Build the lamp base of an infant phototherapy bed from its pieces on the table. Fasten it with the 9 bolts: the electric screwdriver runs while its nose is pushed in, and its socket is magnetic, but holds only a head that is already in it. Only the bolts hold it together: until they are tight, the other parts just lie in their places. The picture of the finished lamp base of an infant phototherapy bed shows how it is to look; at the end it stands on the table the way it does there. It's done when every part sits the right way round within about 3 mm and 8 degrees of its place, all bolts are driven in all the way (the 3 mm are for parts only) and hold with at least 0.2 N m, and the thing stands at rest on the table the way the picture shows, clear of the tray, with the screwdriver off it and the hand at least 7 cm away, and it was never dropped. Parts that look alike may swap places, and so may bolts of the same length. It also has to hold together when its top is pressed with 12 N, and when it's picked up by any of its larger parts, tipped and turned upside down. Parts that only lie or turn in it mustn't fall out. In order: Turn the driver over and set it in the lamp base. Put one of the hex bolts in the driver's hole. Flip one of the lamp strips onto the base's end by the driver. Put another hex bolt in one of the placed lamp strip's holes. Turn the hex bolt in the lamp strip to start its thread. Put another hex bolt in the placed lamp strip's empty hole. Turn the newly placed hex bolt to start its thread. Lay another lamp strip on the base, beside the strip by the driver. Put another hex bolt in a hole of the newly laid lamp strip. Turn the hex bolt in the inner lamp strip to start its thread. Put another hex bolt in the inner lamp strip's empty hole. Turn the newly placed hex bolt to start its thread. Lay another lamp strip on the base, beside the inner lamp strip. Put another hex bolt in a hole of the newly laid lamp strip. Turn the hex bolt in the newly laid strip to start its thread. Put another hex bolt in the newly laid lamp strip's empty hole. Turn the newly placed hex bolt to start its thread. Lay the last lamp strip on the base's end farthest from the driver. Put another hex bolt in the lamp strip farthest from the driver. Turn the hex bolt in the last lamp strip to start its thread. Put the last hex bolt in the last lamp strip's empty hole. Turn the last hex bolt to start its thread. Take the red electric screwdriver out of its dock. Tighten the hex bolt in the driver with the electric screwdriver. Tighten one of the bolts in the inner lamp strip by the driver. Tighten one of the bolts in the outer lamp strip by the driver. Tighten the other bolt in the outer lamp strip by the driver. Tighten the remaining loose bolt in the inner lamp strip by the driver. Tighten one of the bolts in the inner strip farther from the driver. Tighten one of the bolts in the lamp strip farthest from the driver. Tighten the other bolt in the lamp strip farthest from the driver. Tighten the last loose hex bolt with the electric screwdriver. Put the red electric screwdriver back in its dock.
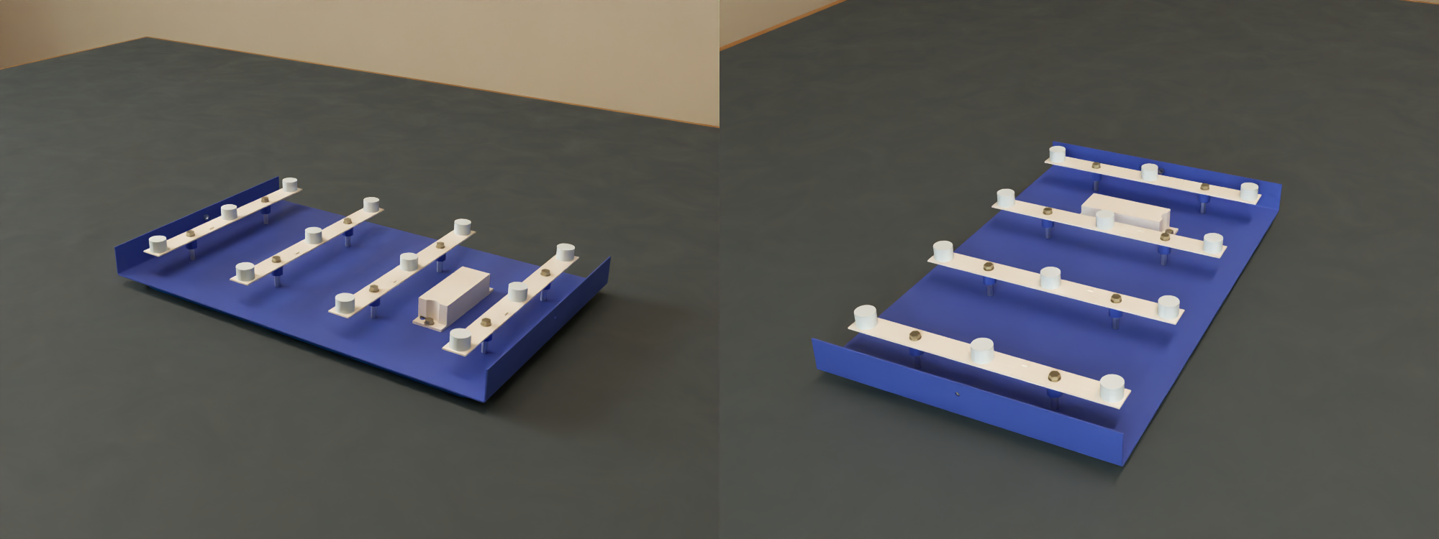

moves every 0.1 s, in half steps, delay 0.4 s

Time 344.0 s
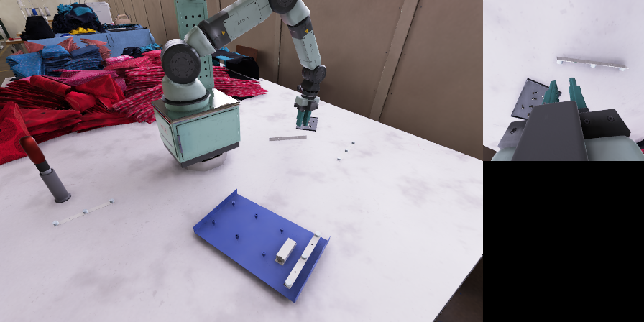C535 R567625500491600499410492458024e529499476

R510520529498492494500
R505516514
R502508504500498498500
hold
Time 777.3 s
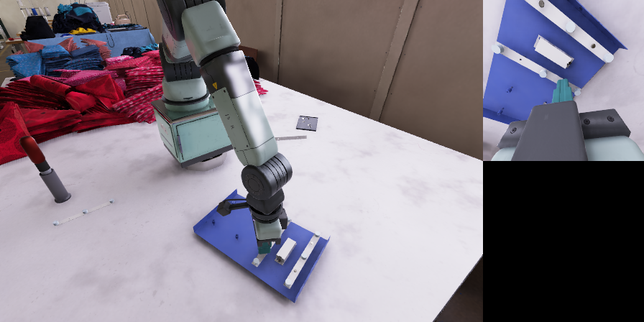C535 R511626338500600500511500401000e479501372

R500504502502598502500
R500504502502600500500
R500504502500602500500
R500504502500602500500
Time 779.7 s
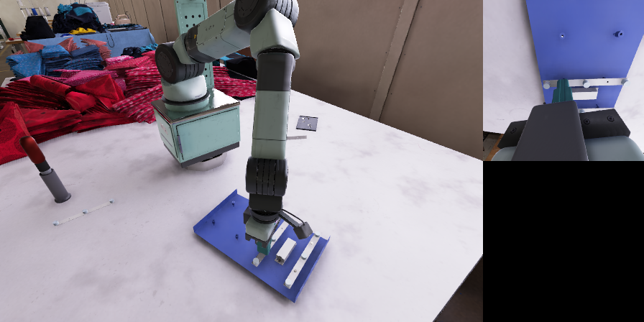C535 R511627338500600500556500583000e513506391

hold
hold
hold
hold
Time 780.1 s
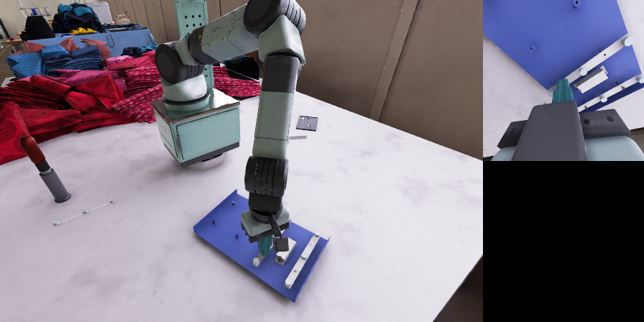C535 R511627338500600500592500538000e518510395

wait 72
R500500502
R500496502
R500492500
R500490500
R502492500500488500500
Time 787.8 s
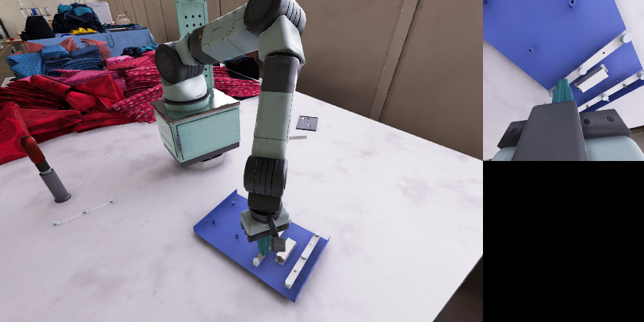C535 R511627338500600500593500536000e518510395

R502496500500466500500
R500498500500438500500
R500498500500412500500
R500500500500398500500
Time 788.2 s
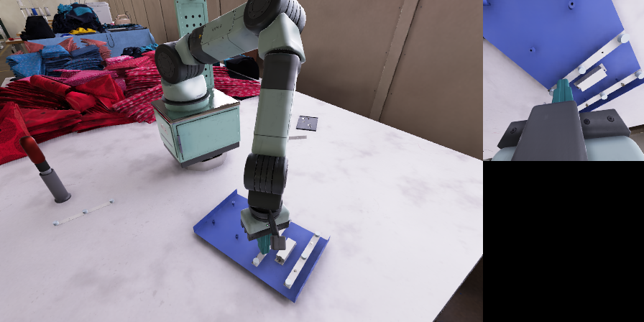C535 R511625338500600500593500537000e518509395

R500500498500390500500
R500500498500392500500
R500500500500392500500
R500500502500392500500
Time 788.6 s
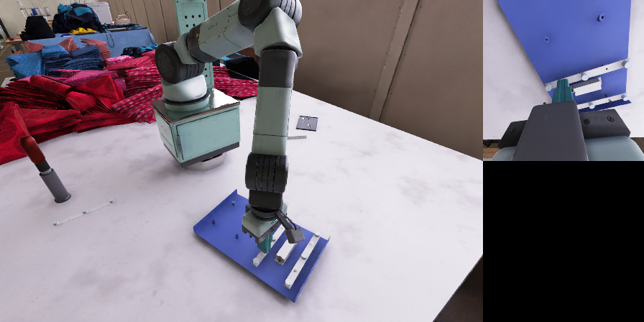C535 R511625338500600500564500576000e515506394

R500502502500392500500
R500502500500392500500
R500500500500390500500
R500500500502392500500
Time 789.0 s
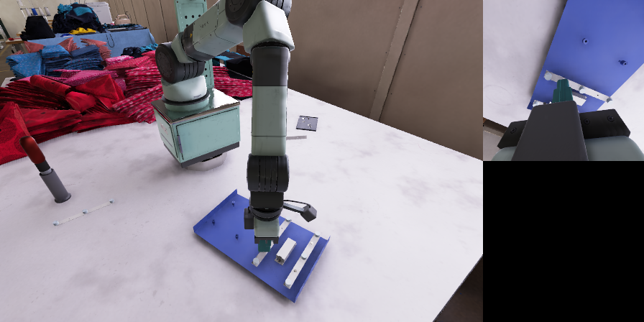C535 R511625338500600500483500599000e507502388

R500500500502390500500
R500500500500392498500
R498502500500392498500
R498502500500392500500
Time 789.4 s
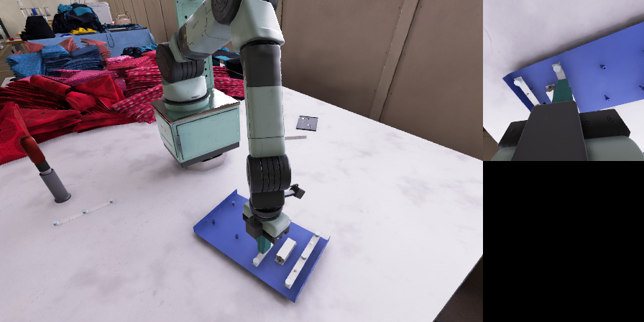C535 R511625338500600500425500566000e502500385

R500500500500392500500
R500500500500390500500
R500500500500392500500
R500502500500406500500
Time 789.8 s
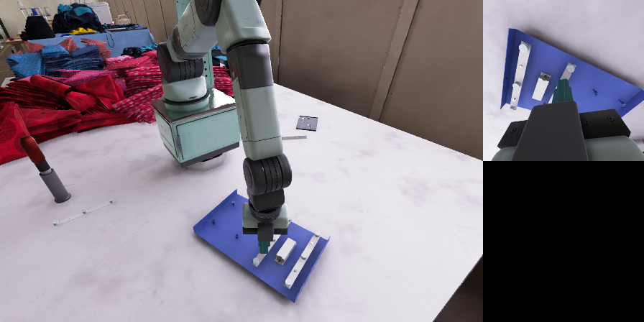C535 R511625338500600500400500495000e495499381

R500502500500432500500
R500504500500458500500
R502504500
R500504500
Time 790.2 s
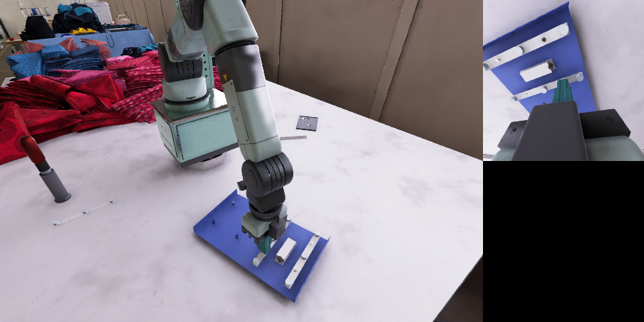C535 R511625338500600500437500423000e486499376

R500504500
hold
hold
hold
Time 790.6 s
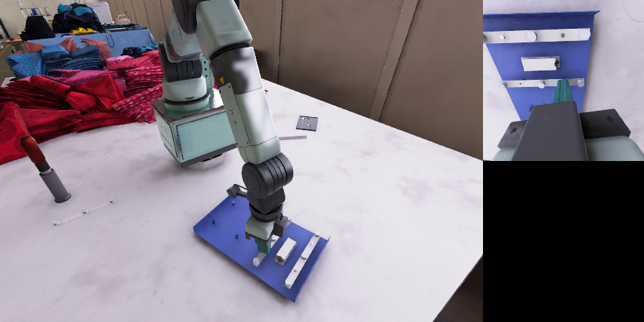C535 R511626338500600500452500412000e485499375

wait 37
R500502502
R500504502500524500500
R500506502500562500500
R500506500500590500500
R500506500502600500500
R500506500502604500500
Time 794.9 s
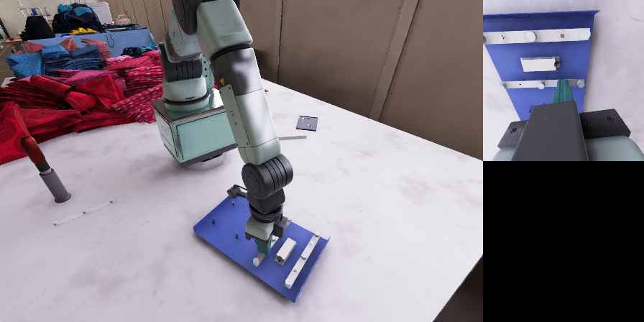C535 R511627338500600500451500413000e486500376

R500504502500602500500
R500504502500600500500
R500504502500602500500
R500504500500602502500
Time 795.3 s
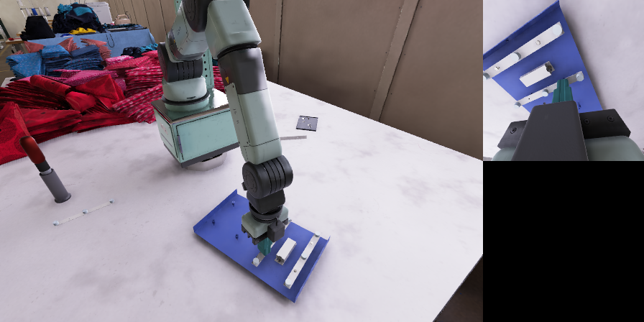C535 R511627338500600500413500450000e490500378

R500506500500600502500
R500504502500602500500
R498504502500604500500
R498504502502604500500
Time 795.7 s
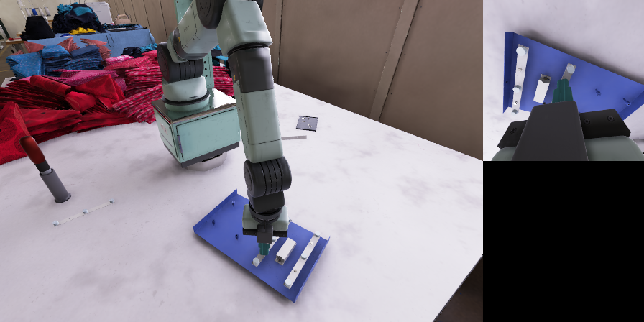C535 R511627338501600500402501519000e496500381

R500506500502600500500
R500506500500600500500
R500504502500600502500
R500504502500604502500
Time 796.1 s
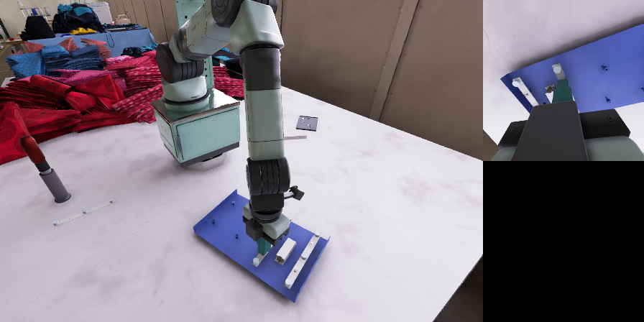C535 R511627338500600500438500579000e503502385

R500504500500604500500
R498504500500600500500
R498504500500602500500
R500504502500604500500
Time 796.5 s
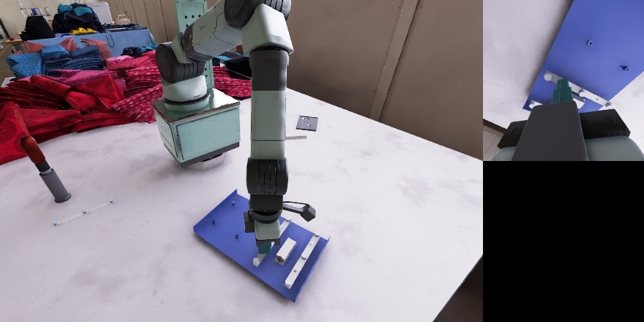C535 R511627338500600500504500600000e509504389

R500504502500602500500
R500504502502598500500
R500504500502574502500
R498504500500540502500
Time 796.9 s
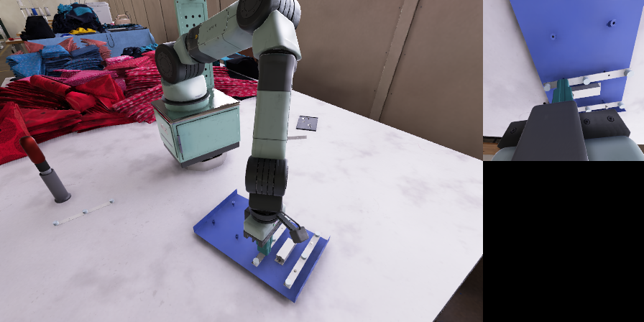C535 R511627338500600500569500573000e515508393

R500504502500512500500
hold
hold
Re492496494
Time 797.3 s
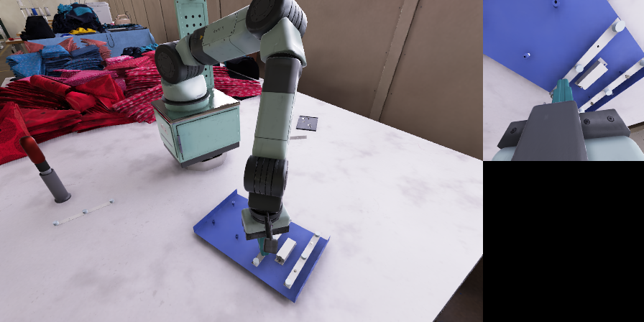C535 R511627338500600500599500516000e519511396

hold
hold
hold
hold
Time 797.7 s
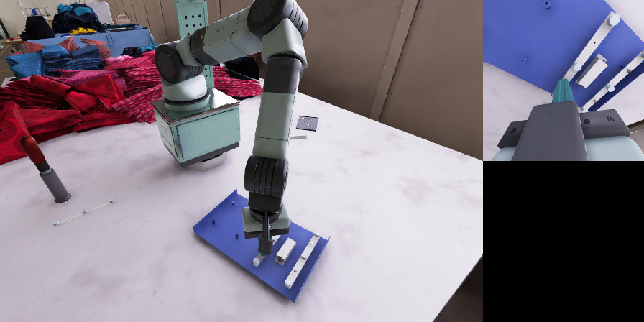C535 R511627338500600500599500511000e520511396

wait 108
R500500502
R500496502
R500486502
R498470502
R501460510500494502500
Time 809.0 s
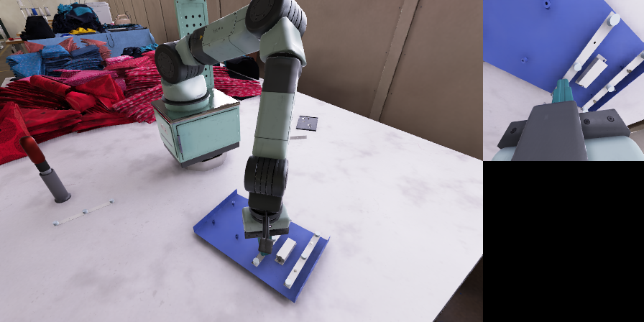C535 R511627338500600500599500511000e519511395

R507456520502486504500
R513464541504474506500
R520474561505460510500
R527484580507448512500
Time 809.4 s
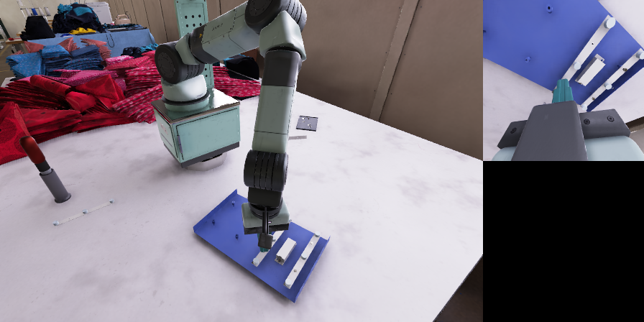C535 R511621339500600500599500512000e519506398

R532488594509440515500
R534492598511436513500
R534494602513436513500
R534494600513438511524
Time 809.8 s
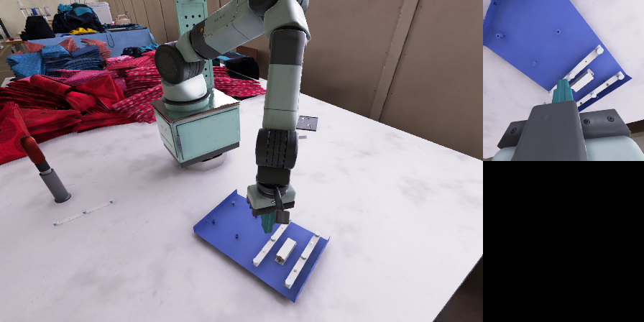C535 R514616348494600502594505533000e521501404

R536494602515436509500
R534494598515436509500
R534496600518436507500
R534496596518438505500
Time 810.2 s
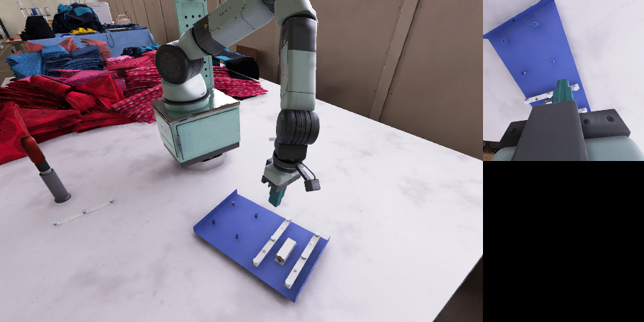C535 R522614371483598505566508575000e526495422

R530498596520440505500
R532500598520438503500
R534502598522438501500
R536502598522438499500
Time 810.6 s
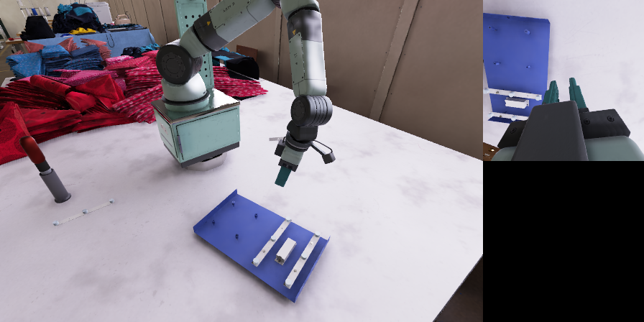C535 R528613389476597506531502595024e527492432

R536502596522440499500
R538502601524440498500
R536502598524442498500
R536502598524440496500
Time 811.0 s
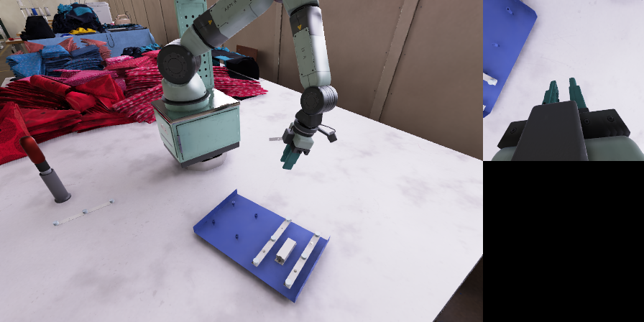C535 R534613409471595508488488598024e527489442

R536504598524440494500
R536506598525440492500
R536506594523442491500
R540506599523442489500
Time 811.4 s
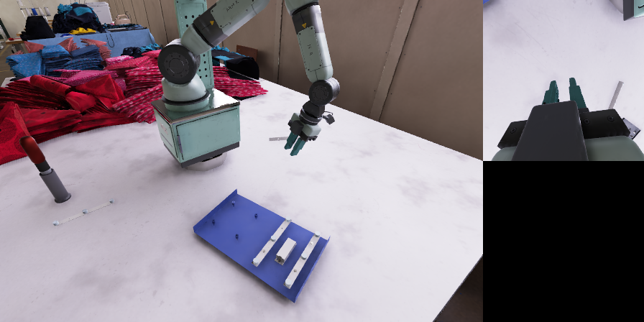C535 R542614430468594510448473581024e527488448

R540508601521446489500
R540510601519450489500
R540512601517458489500
R536512594513470489500
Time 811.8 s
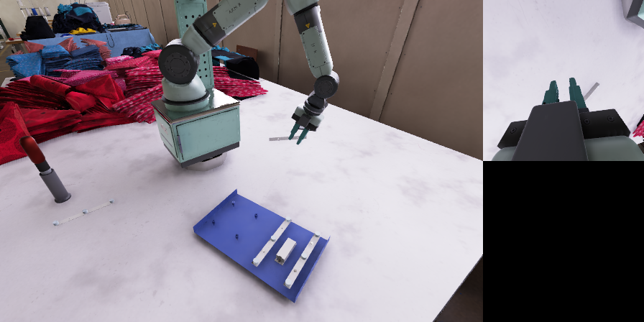C535 R550615452469594512416466542024e528490455

R536510600509480491500
R538512601505490490500
R540512599503496490500
R540514599501500488500
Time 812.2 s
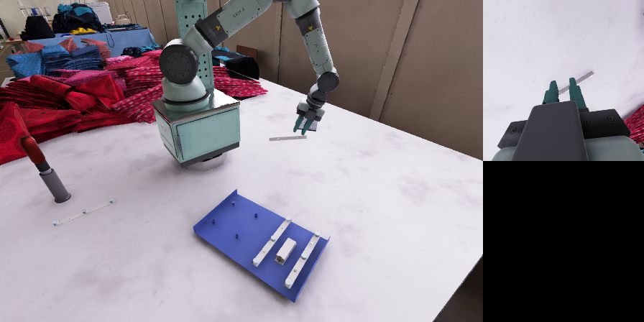C535 R557617470471595514406469513024e529492459

R540516595501502488500
R540518597501502488500
R540516595501502488500
R540514599499502486500
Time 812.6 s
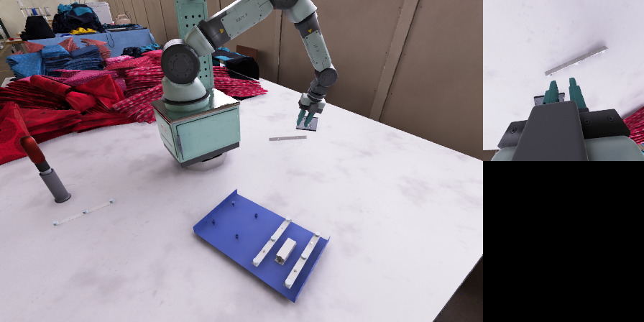C535 R565619491476596515403475505024e530497469

R542516597499502484500
R542516597499500484500
R542518595499500484500
R535520584499502484500
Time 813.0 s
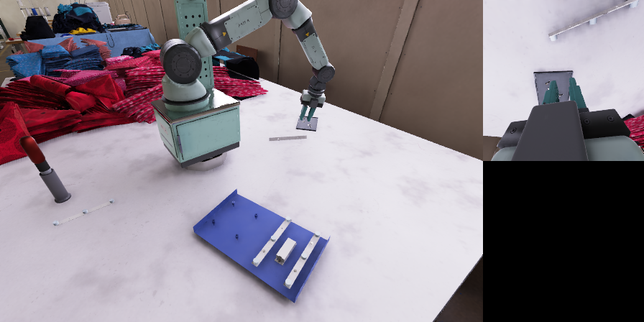C535 R573622511484598515402483506024e530504481

R530524566499502486500
R521524543501500490500
R513520523
R505512508
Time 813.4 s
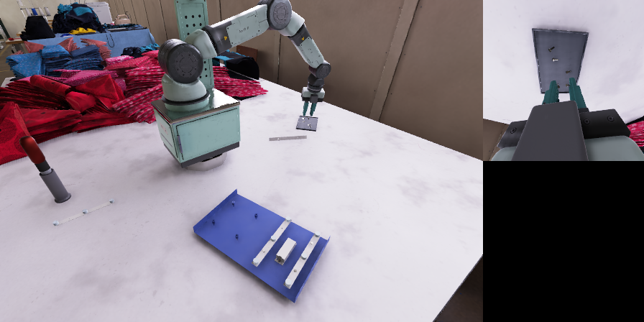C535 R581626530495599514400494507024e528514493

hold
R500502500
hold
hold
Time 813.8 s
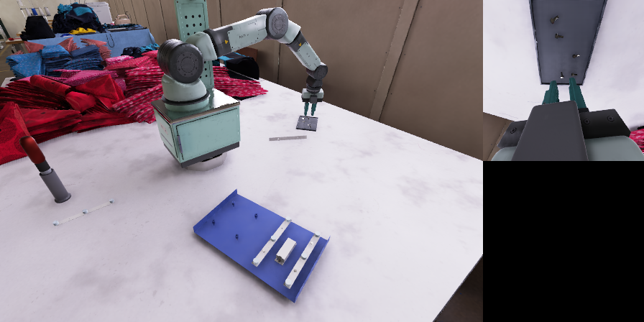C535 R585630538501599514400500507024e527522500

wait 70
R500502500500500500486
R500504500
R500508500
R500508502
R500510502
R500508502
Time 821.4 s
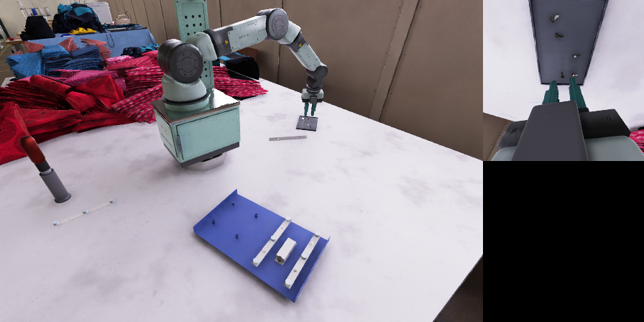C535 R585631538501599514400500507019e527523500

R500510502
R500510502
R500508500
hold
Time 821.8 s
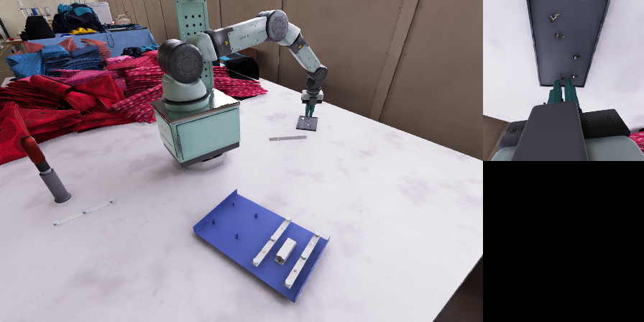C535 R585632539501599514400500507010e527525500

hold
hold
hold
hold
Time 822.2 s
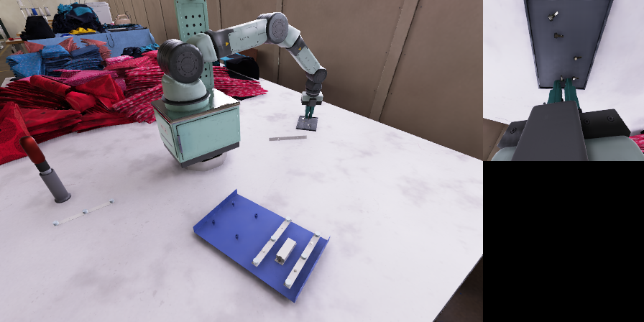C535 R585634539501599514400500507010e527526500

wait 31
R500502500500500500497
R500502500500500500497
hold
R498500500500500500497
hold
hold
hold
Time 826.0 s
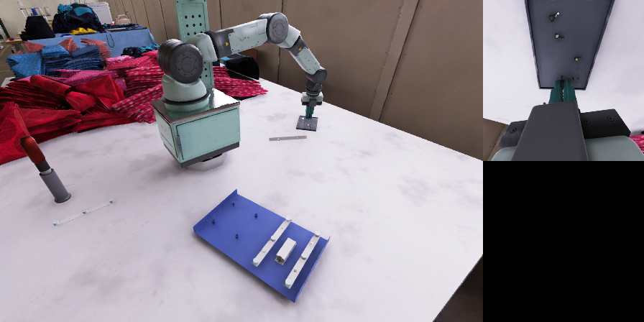C535 R585634539501599514400500507007e527526500

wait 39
R500498500
R500494500
R498482500
R496468498
R493458486500504500500
R488458467500510502500
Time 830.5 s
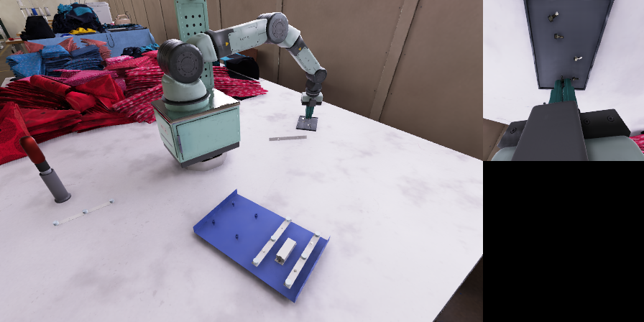C535 R585634539501599514400500507006e527526500

R482464441500518504500
R471472418500524504500
R466480404500528504500
R462486397500530504500
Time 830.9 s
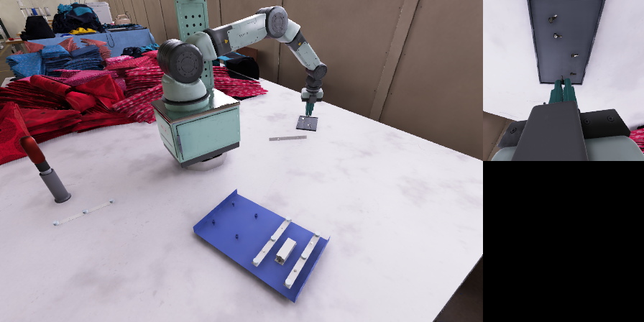C535 R584629538501599514400500508006e526520499

R462490395500530506500
R460490395500530506500
R460486397500528504500
R459484393500530504500
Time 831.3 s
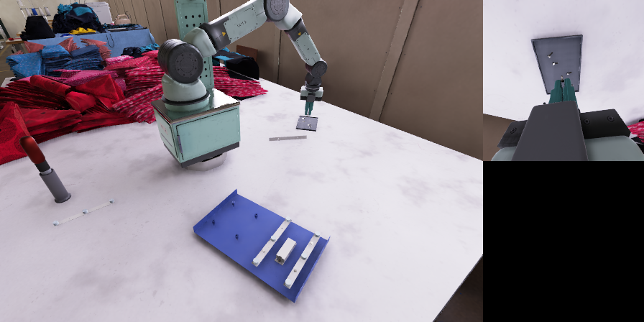C535 R579623523501599514403498523006e525506493

R461486393500530504500
R465490394500530502500
R466492396498530496500
R467494394495530490500
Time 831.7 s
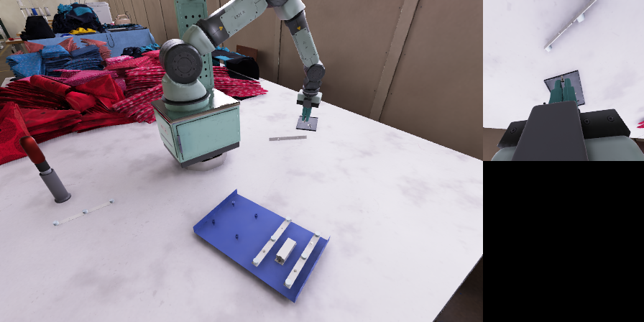C535 R570620499501599514411495545006e525493478

R465494392493532484500
R467494394491532477500
R469494392492532473500
R468494396492530471500e481494357
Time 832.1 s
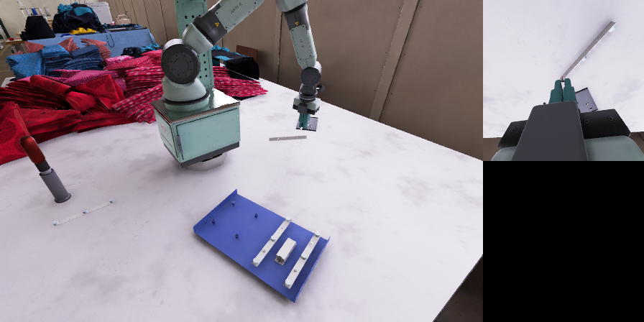C535 R563618479504599514421495561006e524487467

R467496390494532468500e476508346
R469498392496530466500
R469500390498530464500
R473500394498530464500
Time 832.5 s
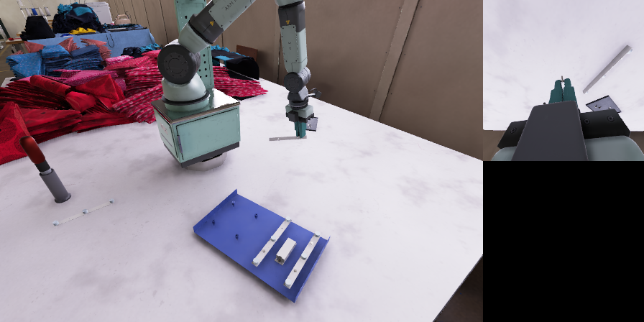C535 R556616455524597505440511579006e520481438

R473500392500528464500
R471498390502528462500e440554374
R469498390504526462500
R465500390504526460500
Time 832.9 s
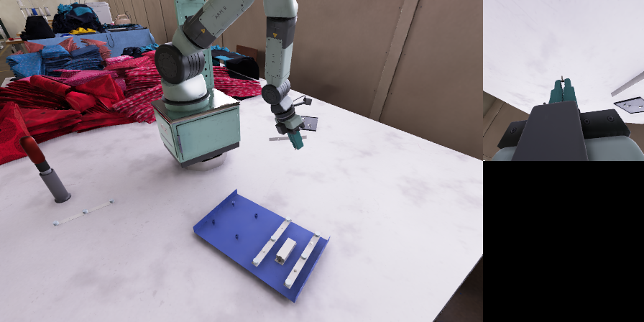C535 R550616435544590496460524588006e516485416

R467500394506524460500e400568394
R466500396508522460500
R469500394509520458500
R467502392509520458500e378566432
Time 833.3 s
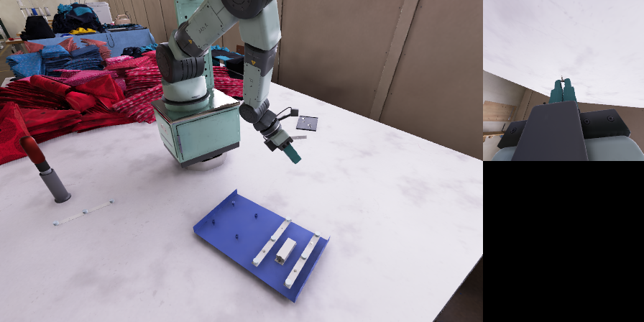C535 R544615413564576487485529595006e503496389

R465502394511518457500
R462502395513516457500e384562461
R462506401513512459500
R466510408510510463500
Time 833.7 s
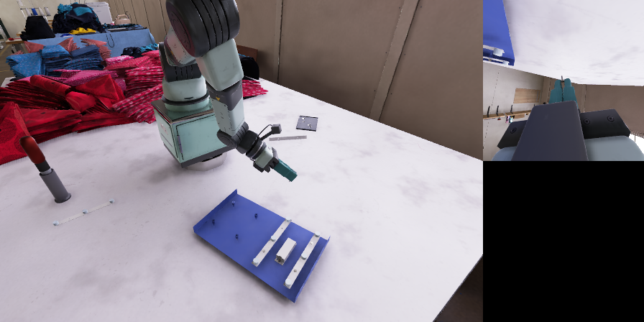C535 R538615391580556479508524597006e481509369

R469518420510508469500
R480524441507506476500e460558494
R488526463505504484500
R495520482
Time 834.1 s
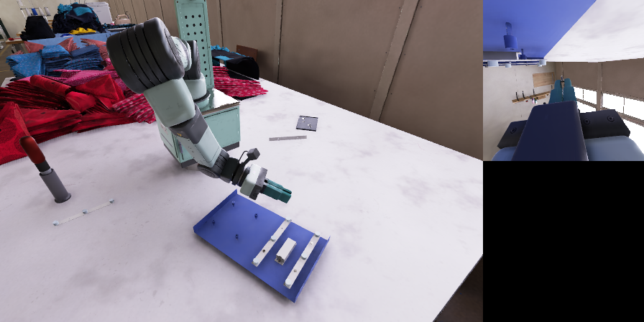C535 R530616370591533473525511596006e458521361

R500512494
hold
hold
R500500500
